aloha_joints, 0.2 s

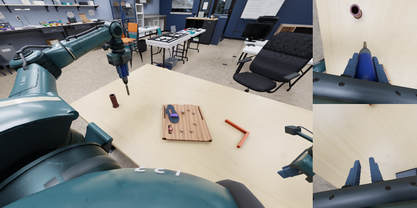R joints 86 57 -95 107 -94 83 -10, 440 -259 130, 0 0 -100, 87 -49 0, 21. L joints 102 76 -89 83 92 -103 91, 437 508 268, 0 -1 -100, 99 -11 0, 32. Torso joints 374. Base. Head 35 43. Camera 97 48 548, 60 42 -68, 57 -82 0
[1.779, 1.325, -1.555, 1.442, 1.600, -1.792, 1.585, 0.29, 1.507, 0.992, -1.654, 1.870, -1.643, 1.451, -0.168, 0.19, 0.374, 0.000, 0.000, 0.000, 0.612, 0.750]

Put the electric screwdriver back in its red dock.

[1.793, 1.384, -1.530, 1.370, 1.557, -1.834, 1.499, 0.00, 1.507, 0.993, -1.655, 1.870, -1.643, 1.450, -0.168, 0.19, 0.374, 0.000, 0.000, 0.000, 0.610, 0.750]
